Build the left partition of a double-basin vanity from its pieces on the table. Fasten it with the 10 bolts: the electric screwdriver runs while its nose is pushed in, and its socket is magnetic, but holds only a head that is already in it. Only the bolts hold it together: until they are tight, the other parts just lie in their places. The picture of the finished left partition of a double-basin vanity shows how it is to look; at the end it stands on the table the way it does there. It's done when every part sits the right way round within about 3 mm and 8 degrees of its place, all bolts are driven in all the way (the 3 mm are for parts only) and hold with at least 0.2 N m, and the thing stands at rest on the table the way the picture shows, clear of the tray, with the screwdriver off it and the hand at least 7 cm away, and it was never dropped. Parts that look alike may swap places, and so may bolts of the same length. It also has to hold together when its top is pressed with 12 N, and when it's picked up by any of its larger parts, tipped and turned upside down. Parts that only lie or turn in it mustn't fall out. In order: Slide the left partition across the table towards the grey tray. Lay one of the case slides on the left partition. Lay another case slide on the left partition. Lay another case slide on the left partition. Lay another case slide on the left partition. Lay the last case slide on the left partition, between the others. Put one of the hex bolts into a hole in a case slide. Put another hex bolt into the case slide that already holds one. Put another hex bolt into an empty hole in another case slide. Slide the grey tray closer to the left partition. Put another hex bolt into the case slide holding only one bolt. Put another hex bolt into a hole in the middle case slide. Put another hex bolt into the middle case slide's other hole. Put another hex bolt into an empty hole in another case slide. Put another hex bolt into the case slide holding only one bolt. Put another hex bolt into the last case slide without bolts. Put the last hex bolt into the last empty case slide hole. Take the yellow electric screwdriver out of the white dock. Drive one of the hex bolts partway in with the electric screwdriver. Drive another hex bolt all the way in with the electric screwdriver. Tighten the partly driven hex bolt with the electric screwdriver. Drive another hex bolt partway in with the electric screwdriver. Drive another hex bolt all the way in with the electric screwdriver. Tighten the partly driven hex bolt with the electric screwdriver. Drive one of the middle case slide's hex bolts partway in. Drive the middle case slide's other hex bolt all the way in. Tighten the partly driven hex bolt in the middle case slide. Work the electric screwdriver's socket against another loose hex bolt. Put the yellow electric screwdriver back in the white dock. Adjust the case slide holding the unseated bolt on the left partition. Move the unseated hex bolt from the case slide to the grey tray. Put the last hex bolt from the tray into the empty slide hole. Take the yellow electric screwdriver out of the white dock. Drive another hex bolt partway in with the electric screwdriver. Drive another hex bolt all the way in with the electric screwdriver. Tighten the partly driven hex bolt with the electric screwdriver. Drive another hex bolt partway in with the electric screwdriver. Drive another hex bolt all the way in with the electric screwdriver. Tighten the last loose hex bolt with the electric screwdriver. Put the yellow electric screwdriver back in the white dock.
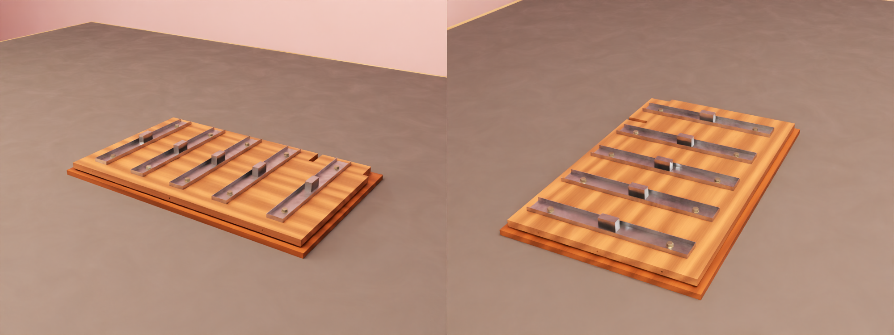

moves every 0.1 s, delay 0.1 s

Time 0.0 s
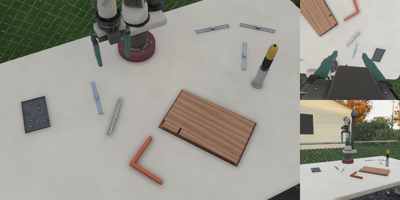C556 R473687414500600500409500458080

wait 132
R501501499500501500490
R505504497500504499500
R510509494499508499500
R518514489499514498500
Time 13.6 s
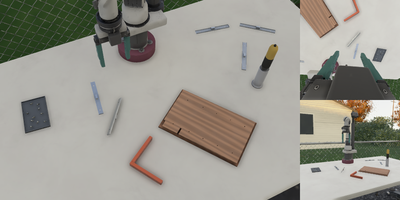C556 R476689412500600499407500463070

R526518485499520496500
R533522482499524495500
R537524480499526495500
R540526479498527495500
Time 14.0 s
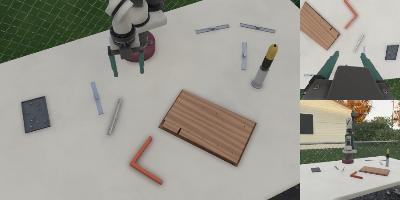C556 R489698405505600498400505496070

R542527479499527494500
R543526481499526493500
R544525482499526493500
R542524484500526494500
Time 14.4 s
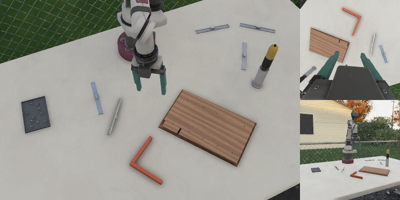C556 R504708398510599495405511530070

R541525485500526493500
R542525485500526493500
R544524485501526493500
R544524486501525492500
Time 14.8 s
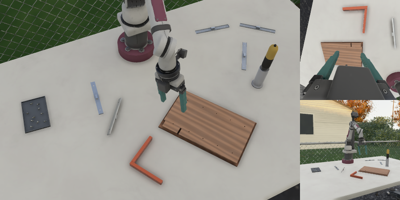C556 R522719391515598491425518564070

R543525487501525492500
R543526487502525492500
R544526488503524492500
R545526489503524492500
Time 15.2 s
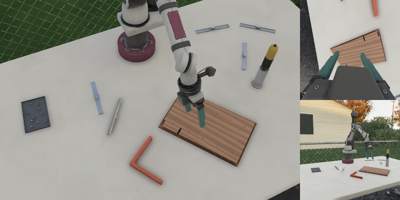C556 R543732386522597488460520589070

R545525491503524492500
R544523493503523491500
R545522494503523491500
R545522494503523491500
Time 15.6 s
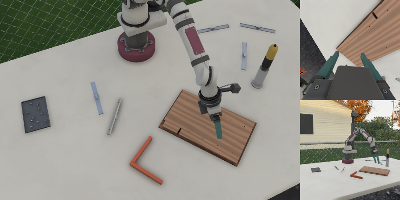C556 R560741383527595486491517598070

R545522494504523491500
R547522494505523491500
R547521495505522491500
R542520498504520492500
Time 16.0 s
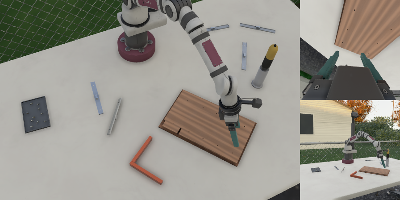C556 R580751381532593483526509596070

R535518500503517492500
R526514499502513494500
R517509498501508496500
R509504499
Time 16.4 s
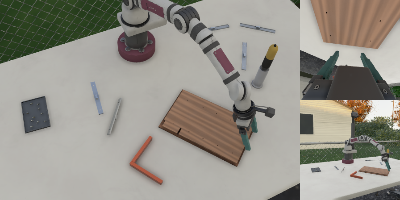C556 R593758382535591480548501588070

R503501499500501499500
hold
hold
hold
hold
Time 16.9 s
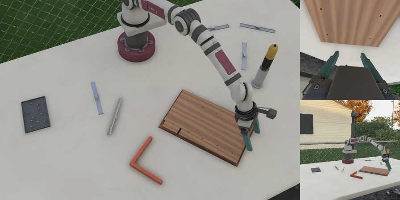C556 R595759381536591479549500587070

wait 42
R501502499
R501505499
R501507498
R500509498
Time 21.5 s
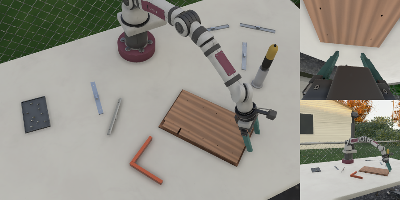C556 R595760381536591479549500587070

R500511498
R500511499
R499511500
R497509502
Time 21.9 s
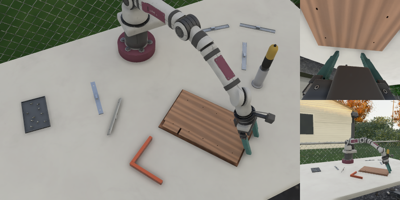C556 R595765380536591480549500587070

R495507503
R493505504
R491503505
R487502507500500500500
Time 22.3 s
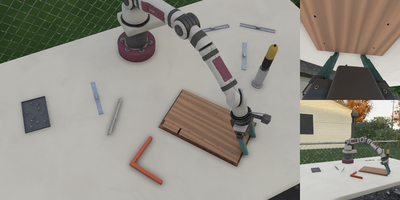C556 R593767381537590479549500587070

R483503510
R481502512501500501500
R480502512
R480502512
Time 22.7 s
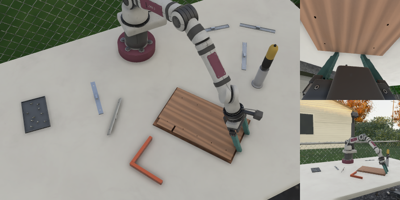C556 R586767385538590478549501587070

R478504513
R478503513
R476504515
R479503513
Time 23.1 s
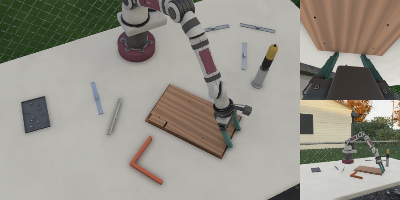C556 R579767389538590478550501587070

R480504513
R484504511
R487503509
R490504507
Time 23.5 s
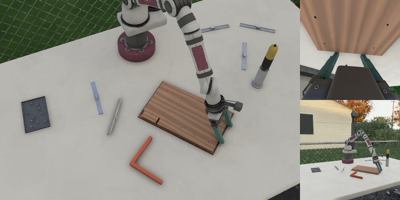C556 R572767393538590478550500587070

R493504506
R495504504
hold
R497504503
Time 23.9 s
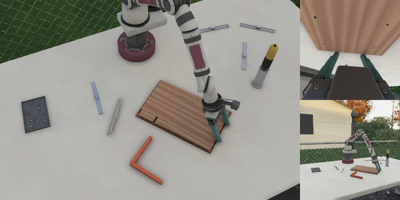C556 R570767394538590478550500587070

R497504503
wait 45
R498503503
R498501502
R499498502
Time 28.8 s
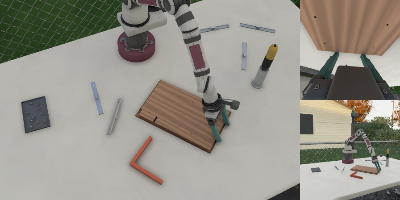C556 R570767394537590479550500587070

R501495501501500501474
R498491498500498501500
R492489496498495502500
R481489496497491505500
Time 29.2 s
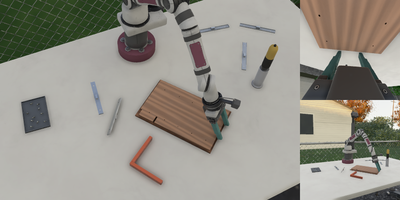C556 R569763393536591479547502589044

R469489495495486507500
R458491495494481509500
R450494498494478511500
R447497499494476512500
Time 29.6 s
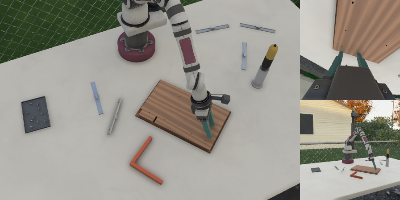C556 R555760392532593480525512596044

R447499500495475512500
R447500502496475512500
R447501504496475511500
R447501505497475511500
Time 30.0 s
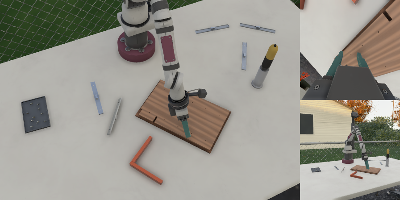C556 R529759392523596482482522596044

R447500505498475511500
R447499506499474511500
R447499507500474511500
R447500508500474511500
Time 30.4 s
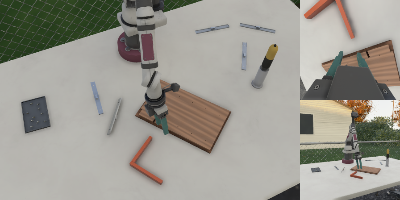C556 R509758393516598486449520584044

R446501510501473510500
R447501512502472509500
R447500515503472508500
R448501515504473508500
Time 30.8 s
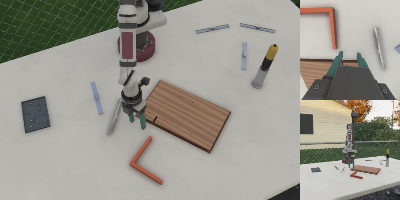C556 R487758398508599492418511556044

R449502514504475507500
R459503513504479506500
R471503510504484505500
R484503506502491503500
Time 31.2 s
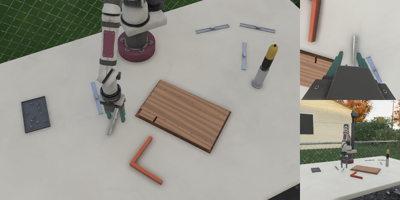C556 R467759404501600499403501523044

R493502503501496502500
R498502501
hold
hold
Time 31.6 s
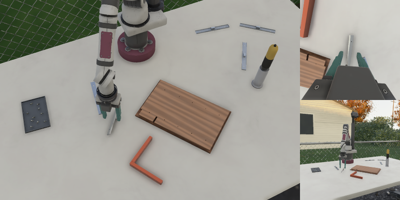C556 R465760404500600500402500520044

hold
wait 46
R498502500
R496504501500501499500
R497506501
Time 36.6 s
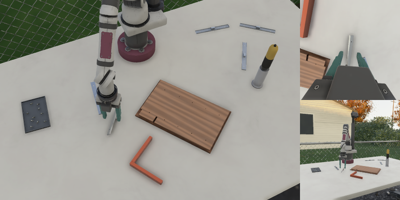C556 R464761404500600500402500520044

R498508501
R498509501
R498508501
R497508500
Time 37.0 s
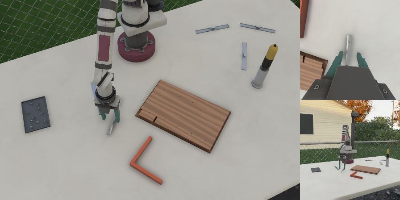C556 R463764405500600500402500521044

R496507500
R495503500
R493499500
R492497501
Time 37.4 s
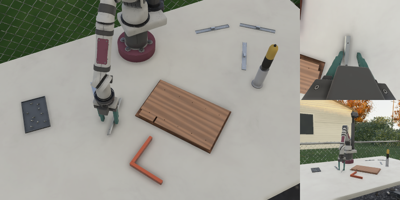C556 R461766405500600500402500521044

R491497501
R491498502
R492498502500500500486
R493496502
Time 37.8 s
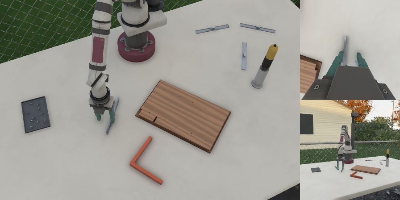C556 R458765406500600500402500521044

R494494503
R492494507
R488495511
R486495514
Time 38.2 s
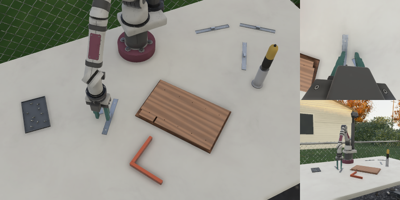C556 R455763407501600500402501520030

R487495514500500501500
R489496512
R491497509
hold
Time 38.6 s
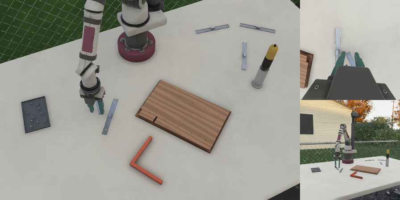C556 R449761413500600500402500521030

hold
R500500500
hold
hold
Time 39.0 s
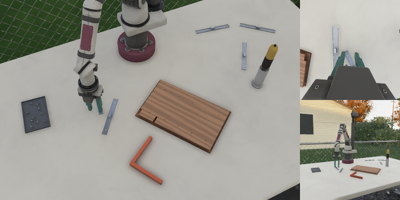C556 R448761414500600500402500521030

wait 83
R504501500500500500497
R511504498
R516506497500500500504
R518506496
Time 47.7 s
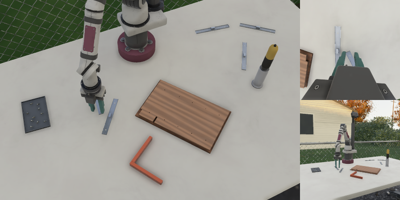C556 R451762413499600500402499521024

R518506496
R517505497
R516505497500500499496
R513505497
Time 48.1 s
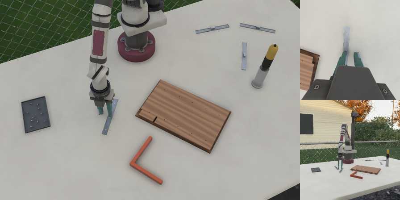C556 R459764412499600500402499521020

R508504498
R503504499
R501504500
R500503500499500500500
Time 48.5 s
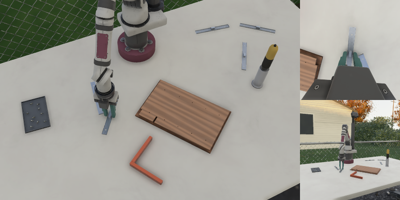C556 R462766411500600500402500521020

hold
hold
R500500500500500500480
hold
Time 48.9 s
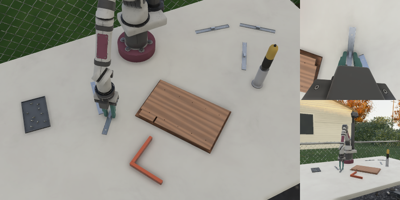C556 R462767411500600500402500521020

hold
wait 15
R500499500
R500497501
R500495501
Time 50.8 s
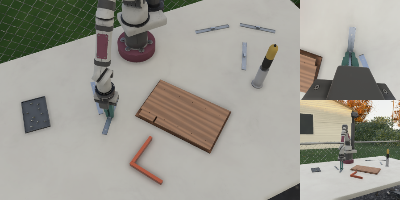C556 R462767411500600500402500521007

R500493500
R501491500501498500500
R503489500500495500500
R508490500500489500500
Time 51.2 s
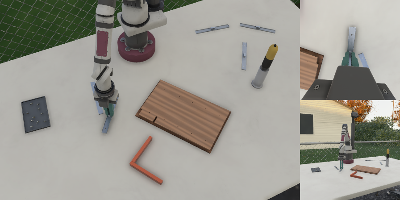C556 R462764411500600500402500520007

R514492500500481500500
R519493499500475500500
R524494498500470500500
R526496499501467499500
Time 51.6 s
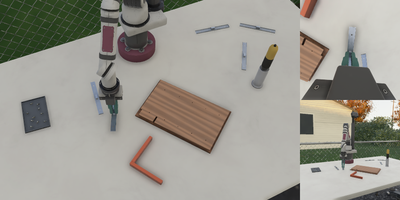C556 R469760411499600500401499488007

R526498500501467499500
R526498501500467499500
R525497501500467499500
R525497501500467499500
